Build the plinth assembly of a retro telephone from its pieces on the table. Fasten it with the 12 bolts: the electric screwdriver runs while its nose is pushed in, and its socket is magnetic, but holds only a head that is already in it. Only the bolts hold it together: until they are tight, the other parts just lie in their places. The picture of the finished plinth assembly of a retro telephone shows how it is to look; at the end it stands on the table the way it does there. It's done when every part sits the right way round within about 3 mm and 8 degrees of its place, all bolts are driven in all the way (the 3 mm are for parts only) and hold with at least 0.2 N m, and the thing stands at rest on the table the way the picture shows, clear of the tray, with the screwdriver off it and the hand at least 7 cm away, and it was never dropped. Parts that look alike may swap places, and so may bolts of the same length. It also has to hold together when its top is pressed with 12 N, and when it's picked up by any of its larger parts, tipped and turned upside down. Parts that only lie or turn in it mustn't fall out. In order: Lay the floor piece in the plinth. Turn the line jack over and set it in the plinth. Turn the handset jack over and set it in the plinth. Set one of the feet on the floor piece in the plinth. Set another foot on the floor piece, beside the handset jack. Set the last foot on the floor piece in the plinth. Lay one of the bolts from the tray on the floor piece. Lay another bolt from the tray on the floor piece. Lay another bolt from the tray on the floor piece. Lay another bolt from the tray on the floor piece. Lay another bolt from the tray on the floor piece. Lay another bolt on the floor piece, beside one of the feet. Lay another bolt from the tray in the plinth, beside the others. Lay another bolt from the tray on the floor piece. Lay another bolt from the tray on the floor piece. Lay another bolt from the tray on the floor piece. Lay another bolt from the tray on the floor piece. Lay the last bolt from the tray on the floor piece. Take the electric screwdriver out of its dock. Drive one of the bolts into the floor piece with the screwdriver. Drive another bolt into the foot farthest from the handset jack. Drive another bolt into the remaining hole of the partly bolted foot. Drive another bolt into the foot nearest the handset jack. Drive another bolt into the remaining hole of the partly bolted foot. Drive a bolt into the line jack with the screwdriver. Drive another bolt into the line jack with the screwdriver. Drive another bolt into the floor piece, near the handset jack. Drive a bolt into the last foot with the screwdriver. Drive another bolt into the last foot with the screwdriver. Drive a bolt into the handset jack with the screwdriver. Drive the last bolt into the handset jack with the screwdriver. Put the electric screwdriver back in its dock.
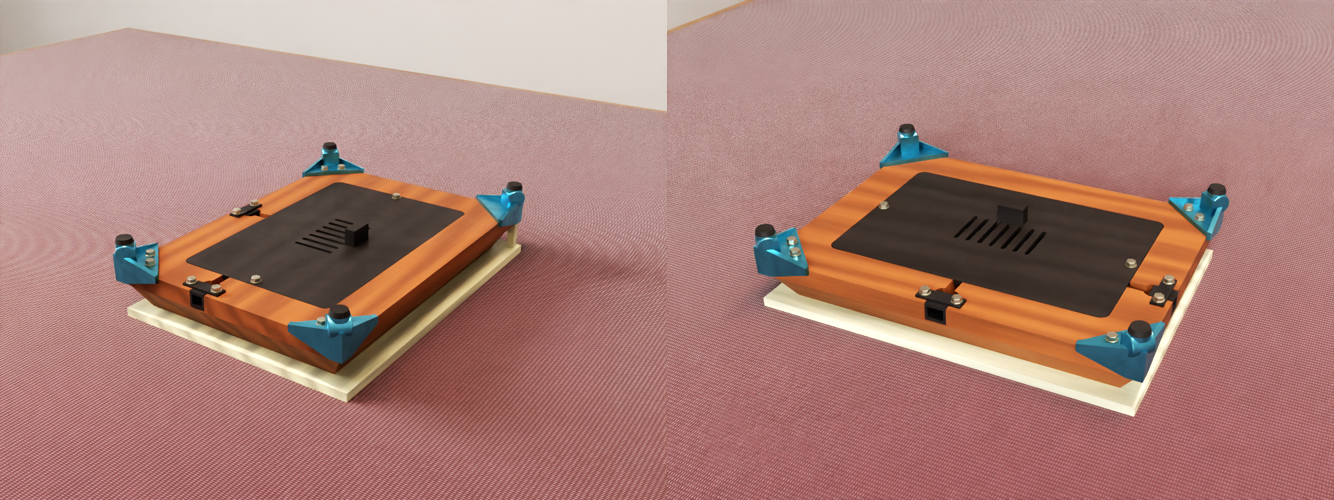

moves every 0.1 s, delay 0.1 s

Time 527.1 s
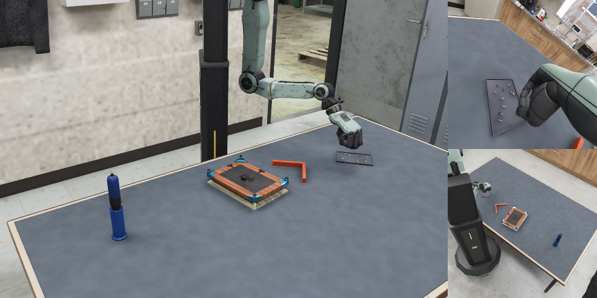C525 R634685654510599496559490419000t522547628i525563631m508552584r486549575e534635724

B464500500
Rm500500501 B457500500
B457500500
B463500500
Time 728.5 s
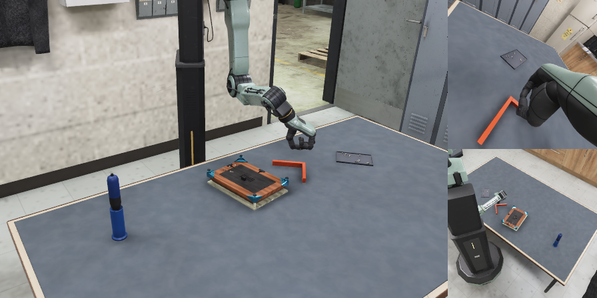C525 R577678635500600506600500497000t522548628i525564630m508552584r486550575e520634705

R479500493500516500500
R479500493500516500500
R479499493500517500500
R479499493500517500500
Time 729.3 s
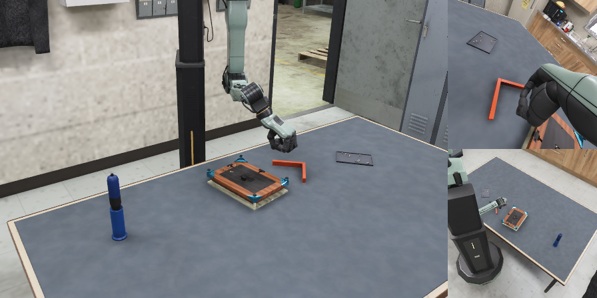C525 R559677628505600504585498447000t522548628i525564631m508552584r486550575e515635719

R478500492500516501500
R479500492500517501500
R479500492499517500500
R479500492499517500500
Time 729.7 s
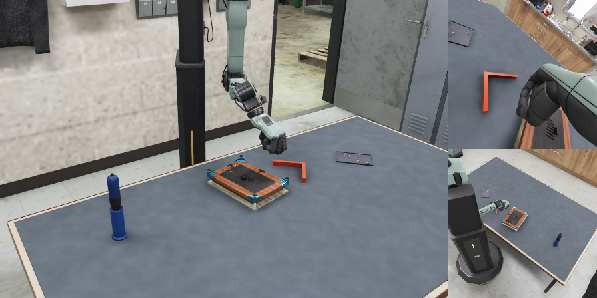C525 R550677624506600503569498427000t522548628i525564631m508552584r486550575e515635724

R479500493499517500500
R479500494499517501500
R479500494499517501500
R480501493499516500500
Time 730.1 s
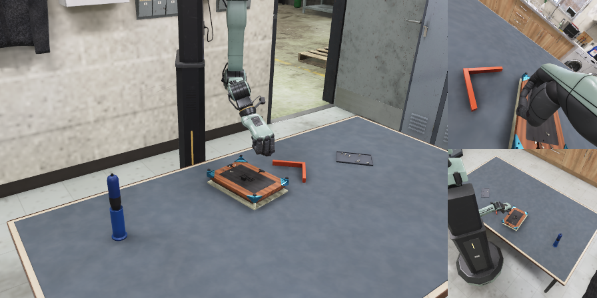C525 R540677621507600500548497412000t522548628i525564631m508552584r486550575e515635728

R479501493499517500500
R478501493500517501500
R479501493499517501500
R480502493499517500500
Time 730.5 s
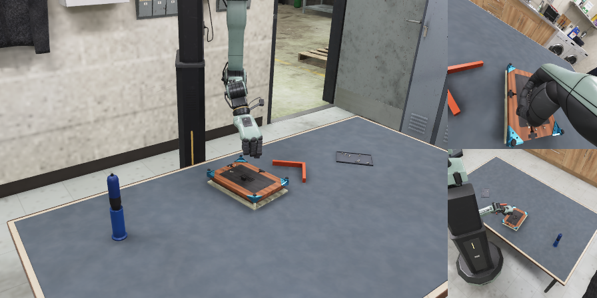C525 R531677617507600498523496403000t522548628i525564631m508552584r486550575e515635731

R481502493499517500500
R481503493499517501500
R480504494500516501500
R480506494500516501500
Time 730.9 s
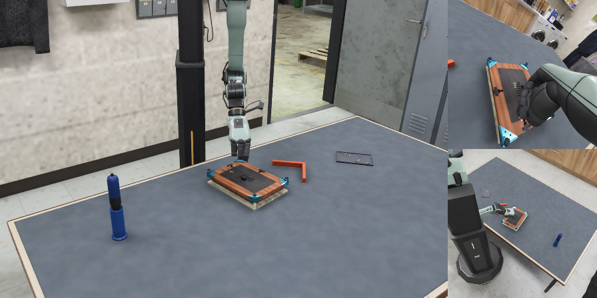C525 R522678614506600495498495400000t522548628i525564631m508552584r486550575e515634732

R483508494499514501500
R487509495499511501500
R493507497500506501500
R498503499500502501500
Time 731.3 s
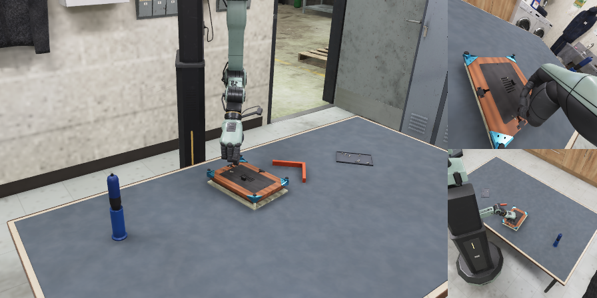C525 R515682611505600494479495402000t522548628i525564631m508552584r486550575e515635731

hold
hold
hold
hold
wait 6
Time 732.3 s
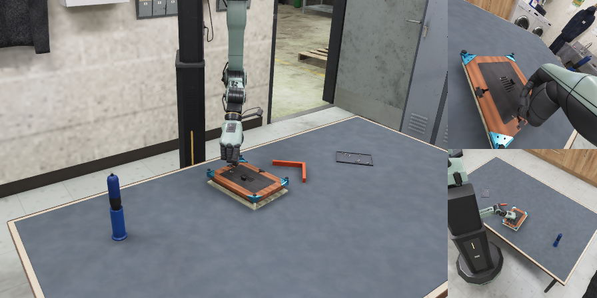C525 R515682611504600494478495403000t522548628i525564631m508552584r486550575e515635731

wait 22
R500504500
R501513500
R501517500
R501513500
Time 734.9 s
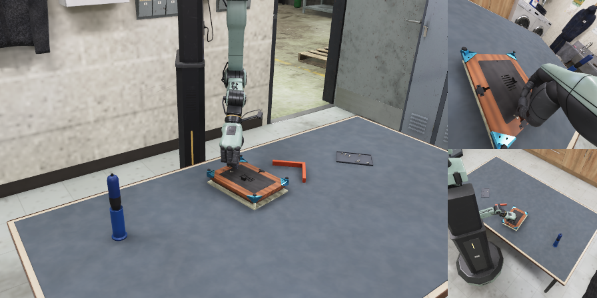C525 R515686611504600494478495403000t522548628i525564631m508552584r486550575e515635731

R501509500
R500507501
R500504501
R500502500
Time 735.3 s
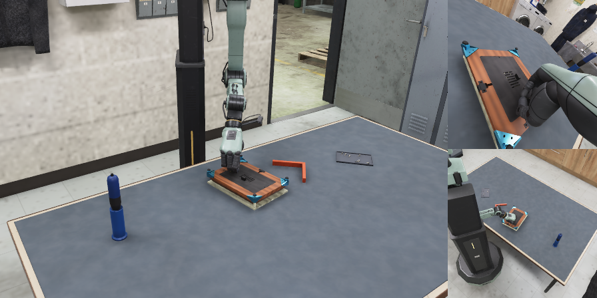C525 R515690611504600494478495403000t522548628i525564631m508552584r486550575e515635731

hold
hold
hold
hold
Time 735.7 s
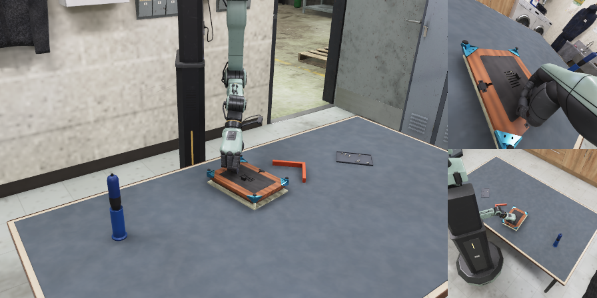C525 R516690611504600494478495403000t522548628i525563631m508552584r486550575e515635731

hold
Rt500501500i500499500
Rt500499500i500501500
hold
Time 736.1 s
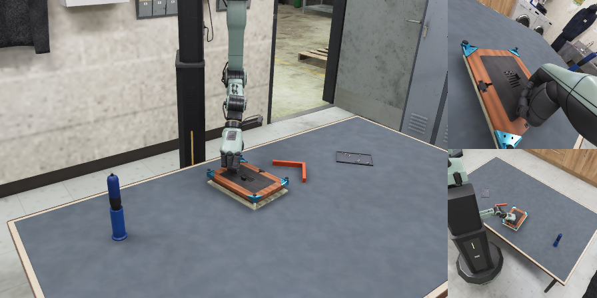C525 R516690611504600494478495403000t522548628i525563631m508552584r486550575e515635731

Rt500498500i500502500
Rt500495500i499506500m500500502r500499502
Rt500495500i499507500m500500504r500499503
Ri499505500m500500504r500499504
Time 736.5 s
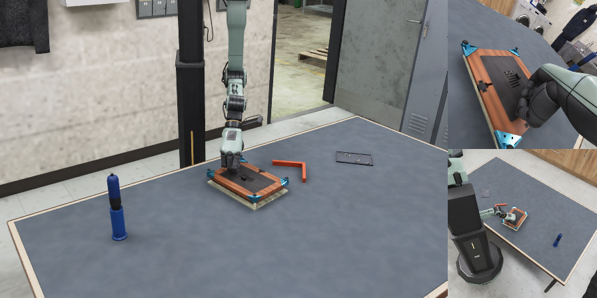C525 R516690611504600494478495403000t522544628i525568631m508552586r486549576e515635731

hold
hold
R500498500m500500501
R500495500
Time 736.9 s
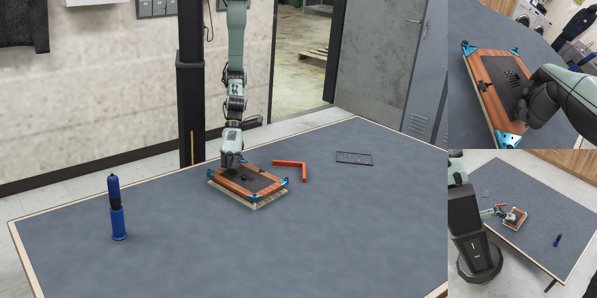C525 R516690611504600494478495403001t522542628i524571631m508552589r486548579e515635731

R498492500
R494490501
R491489502
R491490502
